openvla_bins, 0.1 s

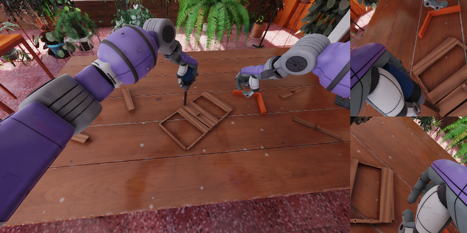R 257 -92 533, 0 64 77, -29 -73 61, 5, tips 17 33 107, 18 61 108, 7 44 74, -10 40 66. L 46 -137 559, -2 65 76, -81 43 -39, 26, tips 15 -24 124, 20 -67 124, 4 -64 123, -12 -66 122. Base. Head -5 50. Camera 483, 0 -64 -77

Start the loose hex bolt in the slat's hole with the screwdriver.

128 128 128 128 128 128 12 128 128 128 128 128 128 128 128 128 128 128 128 128 128 128 128 128 128 32 128 128 128 128 128 128 128 128 128 128 128 128 128 128 128 128 128
